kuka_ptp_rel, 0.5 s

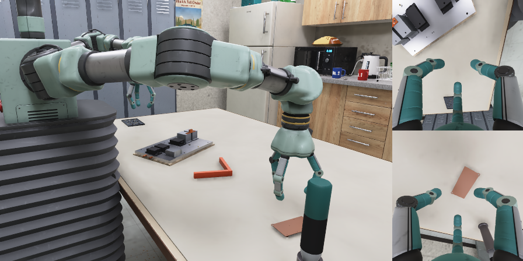R joints 109 63 -125 72 -103 90 -103, 498 -539 103, 0 0 -100, -16 -99 0, 72, tips 0 -44 147, 38 22 146, -38 22 146. L joints 111 51 -105 122 -109 101 -119, 410 233 182, 0 0 -100, -92 -40 0, 58, tips 0 37 146, 32 -19 147, -32 -18 147. Torso joints 295. Base. Camera -10 -979 421, 48 83 -27, 87 -50 1

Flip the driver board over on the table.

R: PTP_REL {A1 -9.58, A2 -2.59, A3 2.41, A4 -9.39, A5 4.97, A6 -6.27, A7 -6.48}
R: GRIP(72.1)
L: PTP_REL {A1 4.15, A2 5.28, A3 -1.94, A4 -2.72, A5 -0.11, A6 3.52, A7 -9.66}
